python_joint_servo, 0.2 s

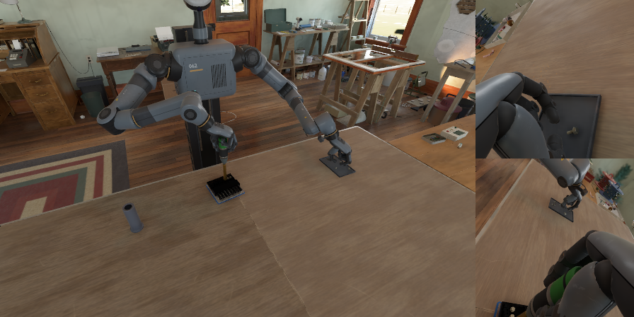R joints 31 54 -37 133 73 -69 -7, 435 -44 185, -2 3 -100, 24 97 3, 25, tips 17 19 123, 25 59 125, 6 62 124, -14 42 56. L joints 4 51 -17 94 16 -66 68, 554 481 25, 0 -1 -100, -73 -68 1, 5, tips 17 -31 107, 25 -61 109, 6 -44 75, -13 -40 67. Torso joints 646. Base. Camera 1181 -288 722, -74 30 -60, 38 92 -2
right.servo_j([0.548, 0.947, -0.652, 2.325, 1.274, -1.199, -0.129])
right.gripper.move(0.025)
right.move_thumb(0.017, 0.019, 0.123)
right.move_index(0.025, 0.059, 0.125)
right.move_middle(0.006, 0.062, 0.124)
right.move_ring(-0.014, 0.042, 0.056)
left.servo_j([0.073, 0.892, -0.298, 1.647, 0.284, -1.154, 1.183])
left.gripper.move(0.005)
left.move_thumb(0.017, -0.031, 0.107)
left.move_index(0.025, -0.061, 0.109)
left.move_middle(0.006, -0.044, 0.075)
left.move_ring(-0.013, -0.040, 0.067)
torso.move(0.646)
base.move(0.000, 0.000, 0.000)

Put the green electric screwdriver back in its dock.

right.servo_j([0.549, 0.949, -0.648, 2.325, 1.282, -1.203, -0.127])
right.gripper.move(0.011)
right.move_thumb(0.019, 0.047, 0.115)
right.move_index(0.024, 0.050, 0.122)
right.move_middle(0.006, 0.043, 0.114)
right.move_ring(-0.013, 0.042, 0.056)
left.servo_j([0.074, 0.892, -0.298, 1.646, 0.285, -1.155, 1.183])
left.gripper.move(0.004)
left.move_middle(0.006, -0.044, 0.074)
left.move_ring(-0.013, -0.040, 0.066)
